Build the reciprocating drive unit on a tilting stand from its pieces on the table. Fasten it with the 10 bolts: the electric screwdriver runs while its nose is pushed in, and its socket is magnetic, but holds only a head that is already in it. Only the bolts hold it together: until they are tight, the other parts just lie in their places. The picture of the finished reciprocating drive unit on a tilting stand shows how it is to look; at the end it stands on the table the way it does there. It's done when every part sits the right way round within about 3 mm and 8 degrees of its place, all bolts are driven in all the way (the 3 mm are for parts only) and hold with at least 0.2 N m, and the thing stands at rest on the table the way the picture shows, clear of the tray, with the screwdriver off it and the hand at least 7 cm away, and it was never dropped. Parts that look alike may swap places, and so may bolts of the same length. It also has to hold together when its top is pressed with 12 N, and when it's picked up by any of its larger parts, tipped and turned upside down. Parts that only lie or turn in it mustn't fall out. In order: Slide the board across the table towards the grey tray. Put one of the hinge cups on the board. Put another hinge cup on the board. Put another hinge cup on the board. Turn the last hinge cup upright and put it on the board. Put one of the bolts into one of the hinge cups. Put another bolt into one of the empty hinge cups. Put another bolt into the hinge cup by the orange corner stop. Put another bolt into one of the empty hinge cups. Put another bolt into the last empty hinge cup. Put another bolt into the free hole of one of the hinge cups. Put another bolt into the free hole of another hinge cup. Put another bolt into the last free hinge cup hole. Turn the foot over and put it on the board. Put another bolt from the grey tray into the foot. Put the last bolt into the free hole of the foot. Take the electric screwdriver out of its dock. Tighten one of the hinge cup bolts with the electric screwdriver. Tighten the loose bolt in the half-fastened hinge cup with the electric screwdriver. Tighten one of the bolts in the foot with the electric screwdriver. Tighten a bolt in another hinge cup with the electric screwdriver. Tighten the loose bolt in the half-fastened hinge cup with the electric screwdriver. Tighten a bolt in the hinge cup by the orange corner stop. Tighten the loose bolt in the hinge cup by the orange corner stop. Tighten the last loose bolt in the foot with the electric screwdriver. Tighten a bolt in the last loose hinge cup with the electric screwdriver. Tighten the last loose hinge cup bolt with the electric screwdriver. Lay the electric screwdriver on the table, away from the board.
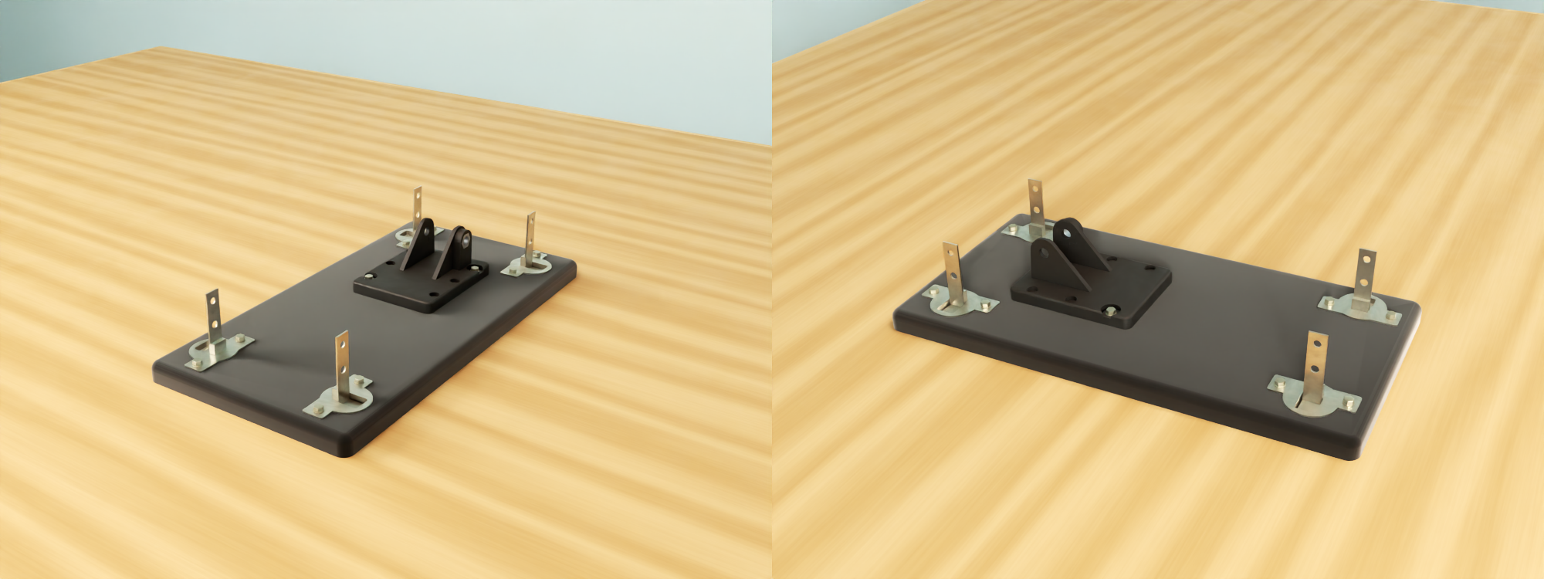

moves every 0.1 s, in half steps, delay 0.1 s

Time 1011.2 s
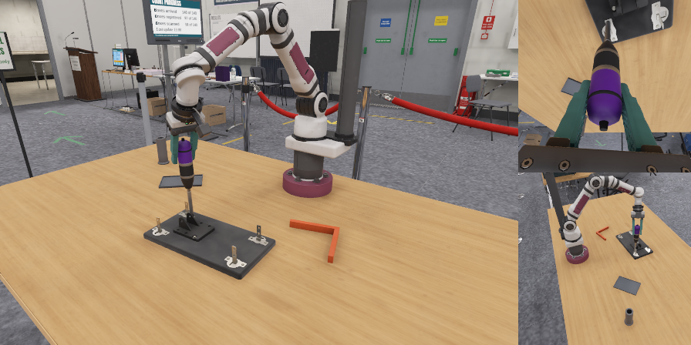C522 R449571450479589540418506444036

hold
R500504500
hold
hold
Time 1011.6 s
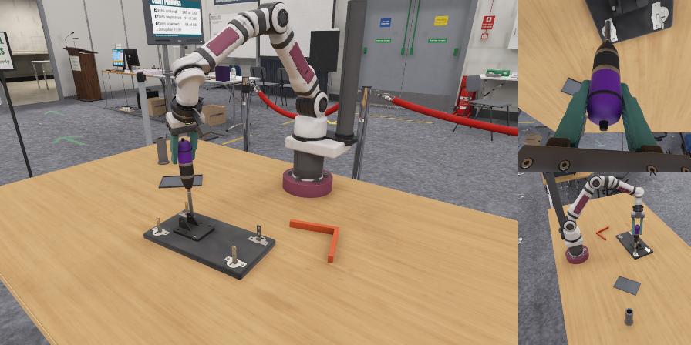C522 R449571450479589540418506444036

hold
hold
hold
hold
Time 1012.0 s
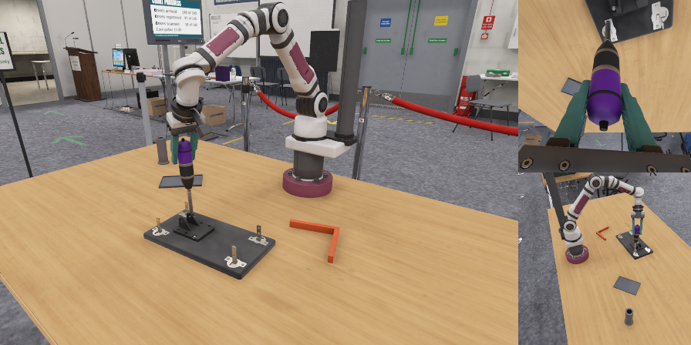C522 R449571450479589540418506444036

hold
hold
hold
hold
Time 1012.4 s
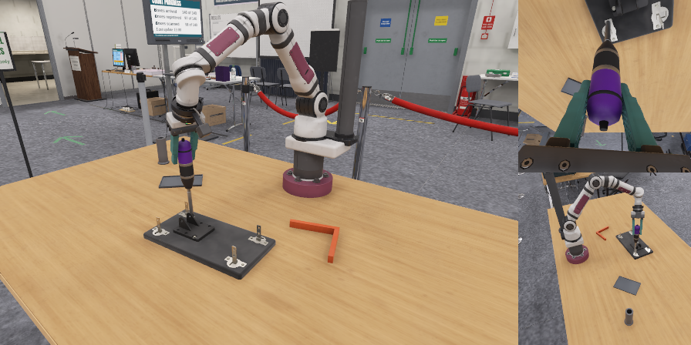C522 R449571450479589540418506444036

hold
hold
hold
hold
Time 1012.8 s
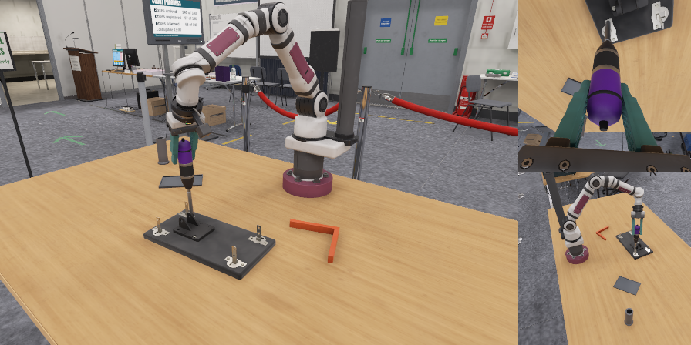C522 R449571450479589540418506444036

hold
hold
R501504504
R503504508498500502500
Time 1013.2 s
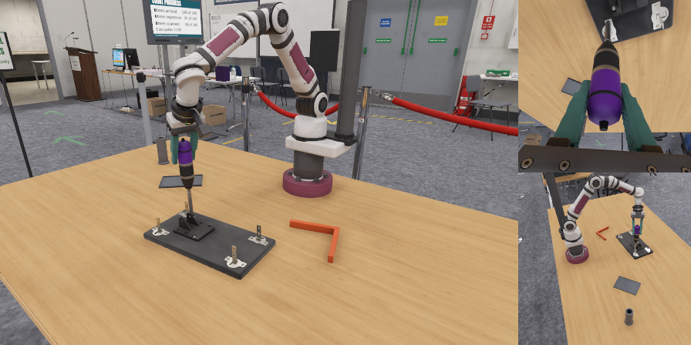C522 R449571450479589540418506444036

R503502510496500501500
R501502510
R501504508498500500500
R501504508498500500500
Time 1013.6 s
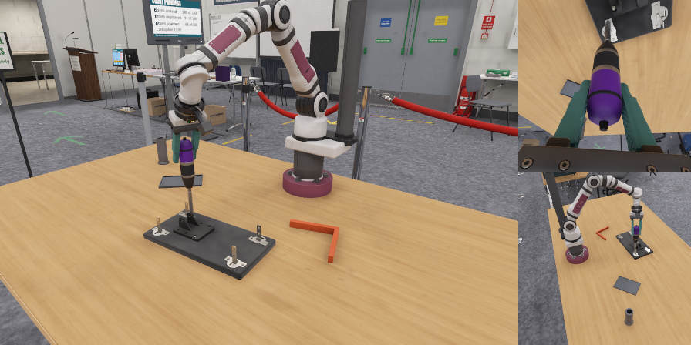C522 R449571452478591536418503443036

R501502506498500500500
hold
R500504502
hold
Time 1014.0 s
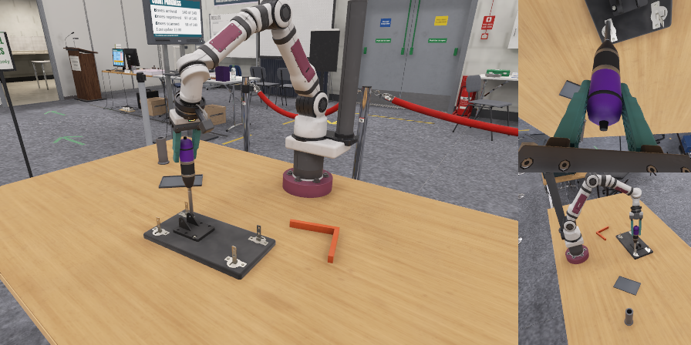C522 R449571453478591535418502443036

hold
hold
hold
hold
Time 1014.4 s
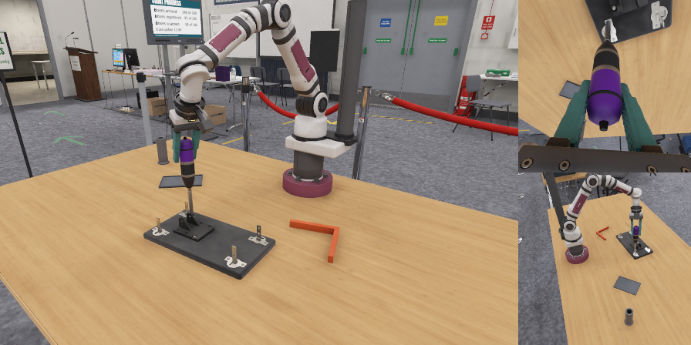C522 R449571453478591535418502443036

hold
hold
R502506502
hold
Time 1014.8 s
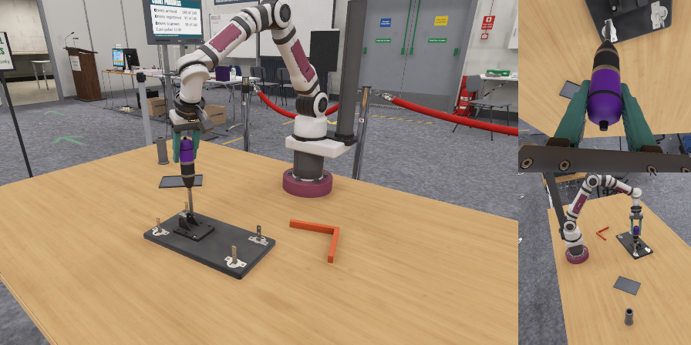C522 R449571453478591535418502443036

hold
hold
hold
hold
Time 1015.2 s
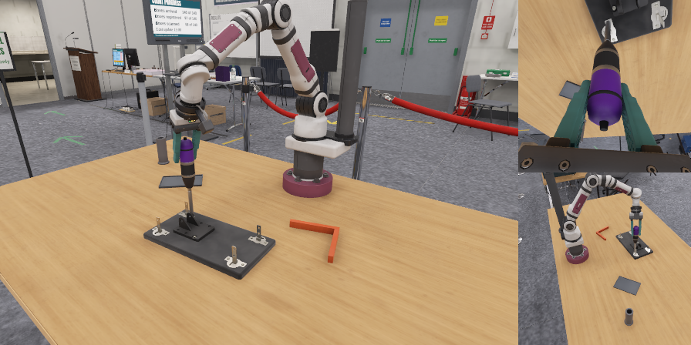C522 R450571453478591535418502443036

R500504500
hold
R500506502
hold
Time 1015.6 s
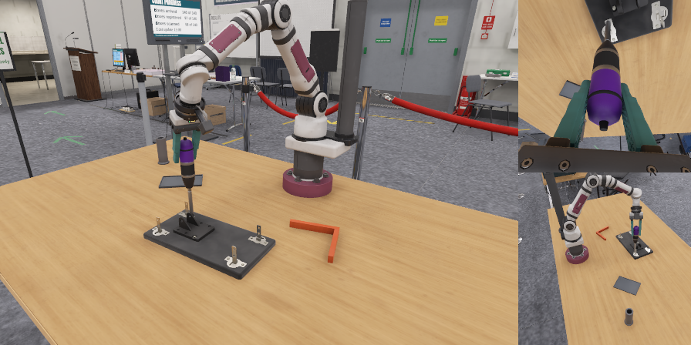C522 R449572452478591535418502443036

hold
hold
R502506500
hold
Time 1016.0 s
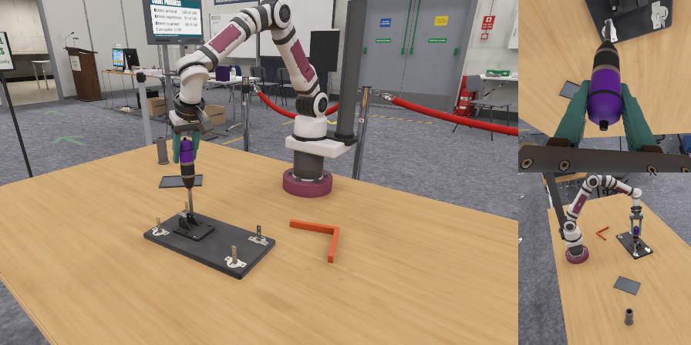C522 R449572453478591535418502443036

R502506502
R500504502
hold
hold
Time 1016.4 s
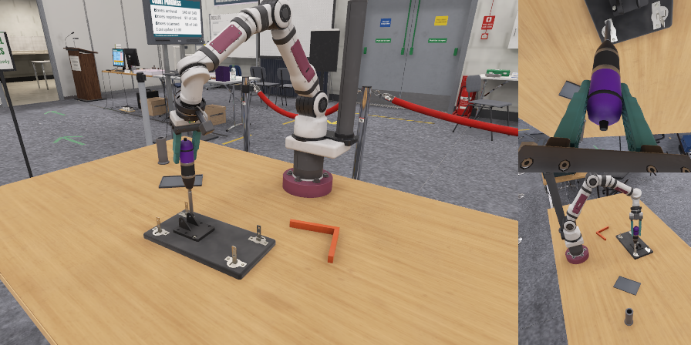C522 R449572453478591535418502443036

R502506500
R502506500500502500500
hold
hold
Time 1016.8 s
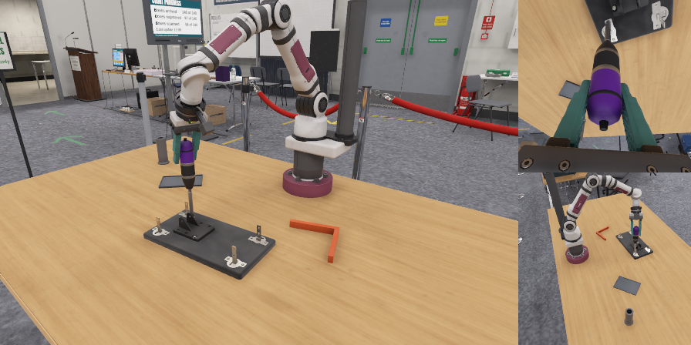C522 R449572453478591535418502443036

hold
hold
R500506502
hold
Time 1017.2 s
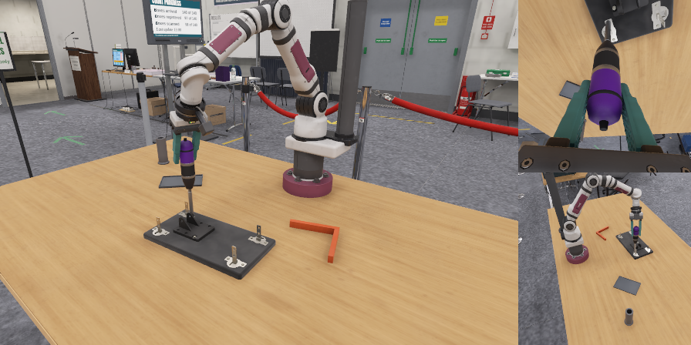C522 R449572453478591535418502443036

hold
hold
hold
hold
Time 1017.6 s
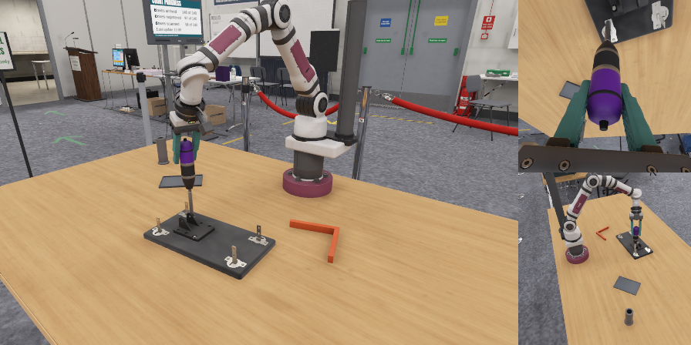C522 R449572453478591535418502443036

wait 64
R502500500
R502496502
R505498505500500502500
R511500508497500504500
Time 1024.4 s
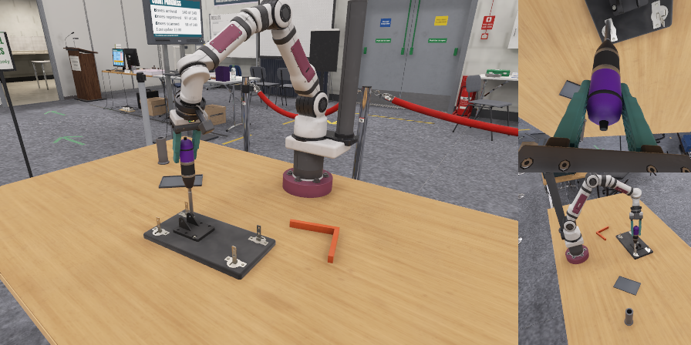C522 R450571453477591535418501443036

R517502511497500506500
R521502511497502506500
R524504514497502508500
R528506514495502509500
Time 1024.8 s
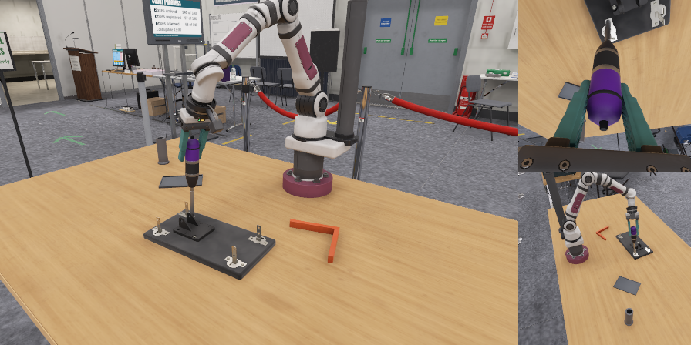C522 R453571455470590531418492443036

R530506517495500509500
R530508519493500509500
R530510517493502509500
R528512514495502509500
